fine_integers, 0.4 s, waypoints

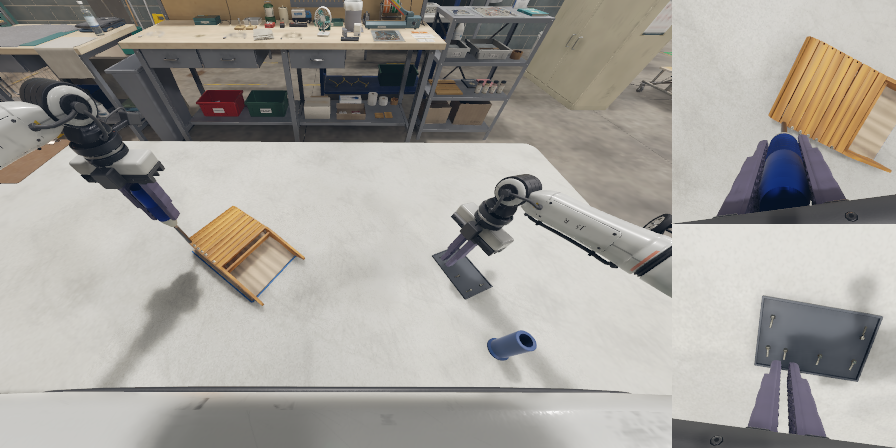R 463 -325 38, -7 18 -98, -92 -39 0, 9. L 500 420 196, 0 0 -100, 0 -100 0, 37. Base. Head 0 52. Camera 145 0 610, 62 0 -79, 0 -100 0
46309,-32495,3798,-25231,16633,2407,930,49997,41987,19614,-31392,73,-33,3660,0,0,0,15,9074

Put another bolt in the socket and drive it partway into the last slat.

46358,-32450,3720,-25235,16637,2409,965,49995,42011,19321,-31397,110,-21,6,-10,-5,1,31,9093
